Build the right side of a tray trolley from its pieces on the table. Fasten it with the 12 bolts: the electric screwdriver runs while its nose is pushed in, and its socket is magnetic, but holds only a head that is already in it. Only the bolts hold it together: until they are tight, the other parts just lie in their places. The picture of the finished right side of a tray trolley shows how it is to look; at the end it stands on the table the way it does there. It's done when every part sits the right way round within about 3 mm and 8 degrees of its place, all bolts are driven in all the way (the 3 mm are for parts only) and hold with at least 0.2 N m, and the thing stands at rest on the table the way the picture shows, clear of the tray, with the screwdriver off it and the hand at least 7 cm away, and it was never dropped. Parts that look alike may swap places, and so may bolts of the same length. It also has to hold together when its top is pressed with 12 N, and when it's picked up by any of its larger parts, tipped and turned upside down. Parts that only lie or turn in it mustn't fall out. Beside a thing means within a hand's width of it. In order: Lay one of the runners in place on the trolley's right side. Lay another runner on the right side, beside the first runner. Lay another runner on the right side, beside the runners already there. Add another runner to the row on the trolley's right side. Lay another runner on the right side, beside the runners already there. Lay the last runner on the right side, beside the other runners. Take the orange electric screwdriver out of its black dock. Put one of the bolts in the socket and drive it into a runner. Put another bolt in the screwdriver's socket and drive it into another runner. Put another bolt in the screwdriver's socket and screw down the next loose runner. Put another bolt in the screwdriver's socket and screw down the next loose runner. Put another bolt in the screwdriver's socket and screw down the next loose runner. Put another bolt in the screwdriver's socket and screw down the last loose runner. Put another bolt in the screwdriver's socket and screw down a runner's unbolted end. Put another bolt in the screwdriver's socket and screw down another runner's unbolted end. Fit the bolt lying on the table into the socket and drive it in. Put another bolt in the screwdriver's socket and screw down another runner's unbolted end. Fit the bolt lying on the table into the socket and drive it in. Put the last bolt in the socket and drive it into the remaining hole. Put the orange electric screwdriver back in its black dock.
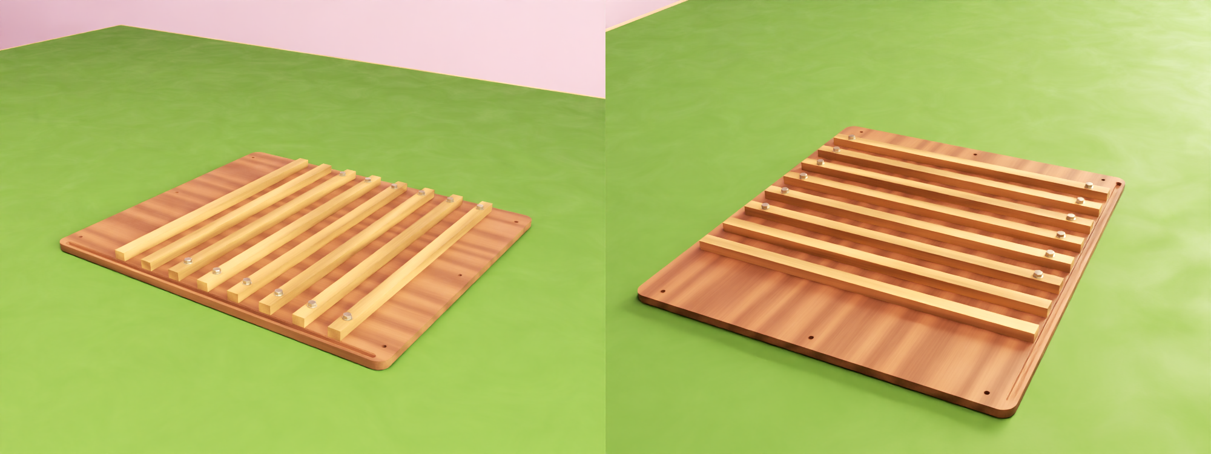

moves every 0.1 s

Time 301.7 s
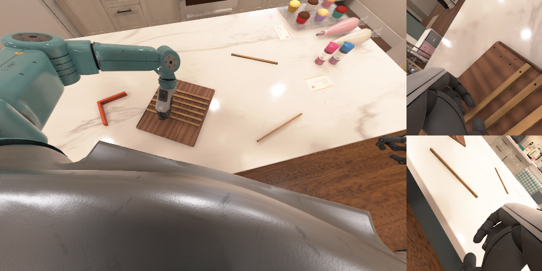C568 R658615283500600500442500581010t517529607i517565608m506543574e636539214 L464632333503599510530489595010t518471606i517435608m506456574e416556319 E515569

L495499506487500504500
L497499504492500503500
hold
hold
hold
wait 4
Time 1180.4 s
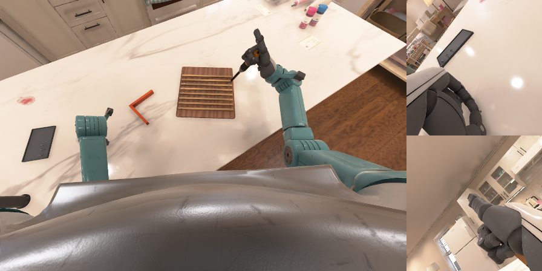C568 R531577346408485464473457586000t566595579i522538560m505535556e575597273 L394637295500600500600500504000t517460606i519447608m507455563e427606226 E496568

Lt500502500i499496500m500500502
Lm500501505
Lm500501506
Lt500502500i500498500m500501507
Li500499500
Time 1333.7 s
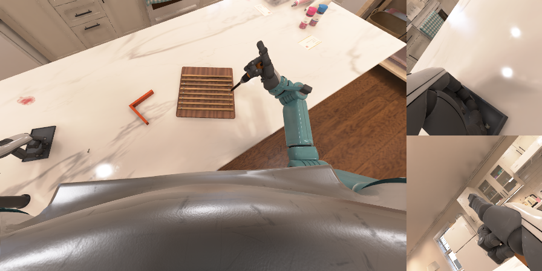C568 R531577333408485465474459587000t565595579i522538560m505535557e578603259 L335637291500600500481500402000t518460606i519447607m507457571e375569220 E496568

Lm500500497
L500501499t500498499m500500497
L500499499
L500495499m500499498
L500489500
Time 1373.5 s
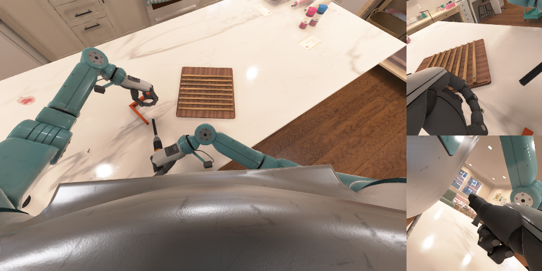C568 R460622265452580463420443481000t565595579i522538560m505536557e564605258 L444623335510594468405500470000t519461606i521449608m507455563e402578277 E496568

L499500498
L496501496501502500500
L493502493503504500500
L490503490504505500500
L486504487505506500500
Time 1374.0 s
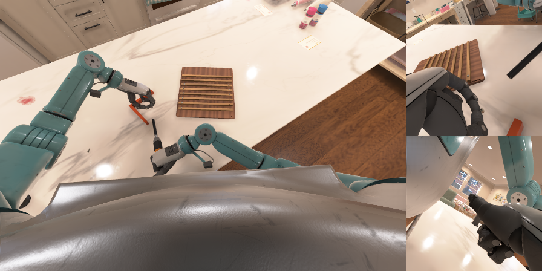C568 R460622265452580463420443481000t565595579i522538560m505536557e564605258 L441624332508596472403502476000t519461606i521449608m507455563e400578274 E496568

L483505484506508500500
L482506483507509500500
L482506483507509500500
L482505483507508500500
L482505483507508500500
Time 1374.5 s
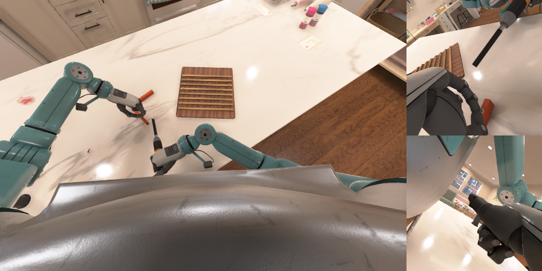C568 R460622265452580463420443481000t565595579i522538560m505536557e564605258 L432627324505598483401504490000t519461606i521449608m507455563e392579264 E496568

L482506483507509499500
L482506483506509499500
L482506484506508499500
L482507484506508498500
L485508486505507498500
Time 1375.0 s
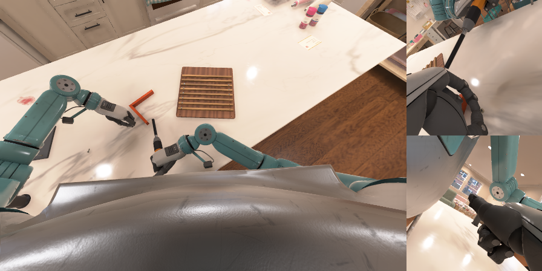C568 R460622265452580463420443481000t565595579i522538560m505536557e564605258 L421631315506600495401506508000t519461606i521449608m507455563e385578255 E496568

L488509489504506499500
L493510493503504500500
L496510495502502500500
L498509498
L499507500
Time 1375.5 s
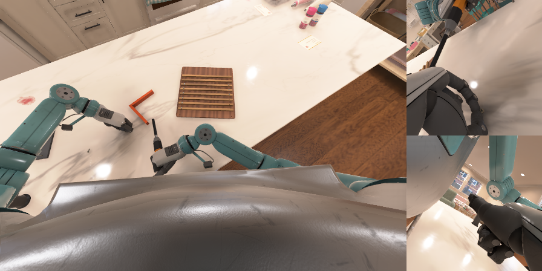C568 R460622265452580463420443481000t565595579i522538560m505536557e564605258 L418636312507600499401507513000t519461606i521449608m507455563e384578251 E496568

L500505500
hold
L500501500
hold
hold
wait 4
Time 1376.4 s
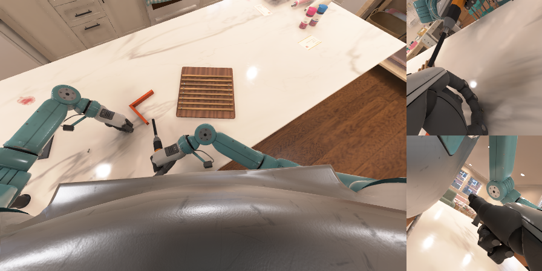C568 R460622265452580463420443481000t565595579i522538560m505536557e564605258 L418637312506600499401507513000t519461606i521449608m507455563e385578251 E496568

Lt501494497i499505497
Lt500498499i499502499
Lt500501500i501500500
Li501499500
Lt500502500i501498500
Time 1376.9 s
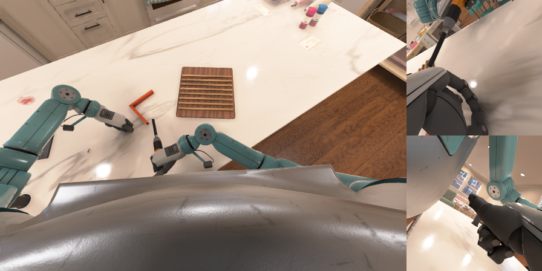C568 R460622265452580463420443481000t565595579i522538560m505536557e564605258 L418637312506600499401507513000t519462607i521449608m507455563e385578251 E496568

Lt500503500i500497500
Lt499502500i499495500m500501505
Lt499500500m500502507
Lm500502508
Lt499500500i498498500m499500506
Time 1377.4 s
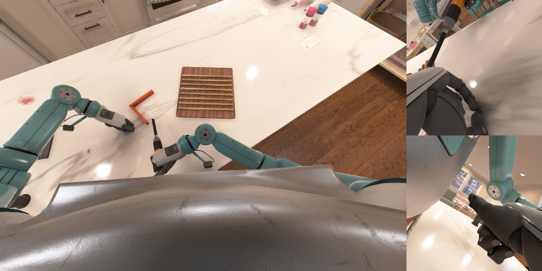C568 R460622265452580463420443481000t565595579i522538560m505536557e564605258 L418637312506600499401507513000t518464607i520444608m507457569e385578251 E496568

Li498498500m499499505
L500497500
L500493500t500501500
L502487502500500502500i500499500
L504481505501500504500t500501500
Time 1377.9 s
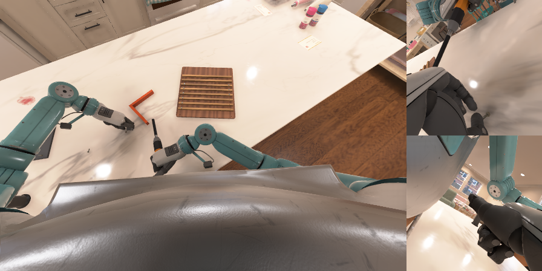C568 R460622265452580463420443481000t565595579i522538560m505536557e564605258 L419633313505600499401505513001t518465606i518441608m506456574e384577251 E496568

L505480506501500504500t500501500
L505482506500500504500
L503489503500500503500
L501495501
L500499500
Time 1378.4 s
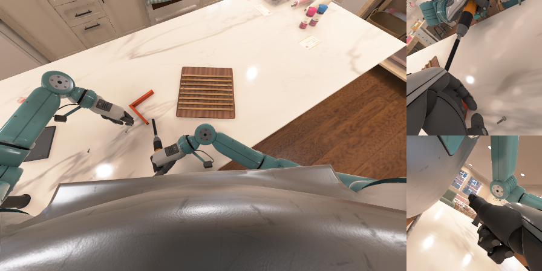C568 R460622265452580463420443481000t565595579i522538560m505536557e564605258 L420627315499600500401499513002t518465606i518441608m506456574e383575253 E496568

hold
hold
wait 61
L499504498500502499500
L497508496499505497500t500499500i500501500
L494513494499508496500
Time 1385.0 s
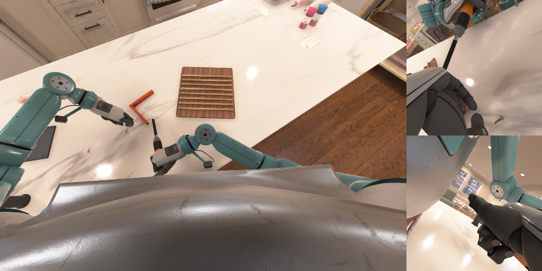C568 R460622265452580463420443481000t565595579i522538560m505536557e564605258 L419628314502600500401502517001t518465606i518441608m506456574e383576253 E496568

L493516492499510496500
L494516493499508497500
L496514496500504498500
L499511499500502499500
L500509500
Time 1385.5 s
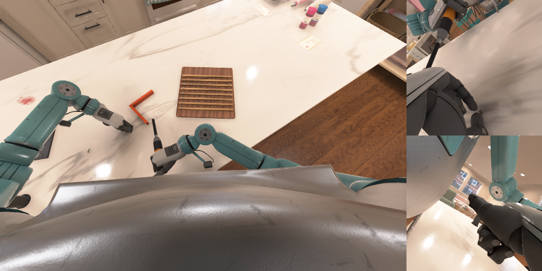C568 R460622265452580463420443481000t565595579i522538560m505536557e564605258 L417636311507600498404507528000t518464606i519442608m506456574e385578254 E496568

L500506500
L500504500
hold
L500502500i500500499
hold
hold
hold
hold
hold
Lt499501501
hold
Lt499502502
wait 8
Lt499502502
hold
hold
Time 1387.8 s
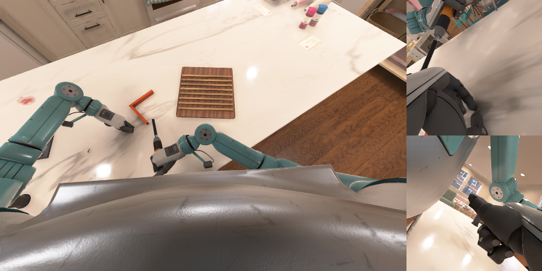C568 R459624264452580463420443480000t565595579i522538560m505536557e563606258 L415639310507600498404507527000t518464606i519442607m506456574e385580253 E496568

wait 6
Lt499503502
hold
hold
hold
Lt499498501i500503501
Lt500496500i500504500
Li500505500
Li500505500
Lt500498500i501505500
Lt500498500
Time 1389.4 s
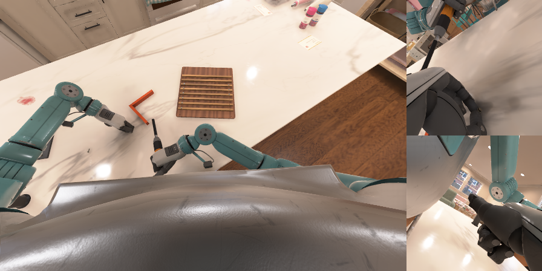C568 R459624264452580463420443480000t565595579i522538560m505536557e563606258 L415639310507600498404507527000t518461606i519446608m506456574e385580253 E496568

Lt500501499i500501499
Lt500498498i500502498m500500498
Lt501497497i501504497m500500497
Lt501496498
Lt501496498i501505498m500500497
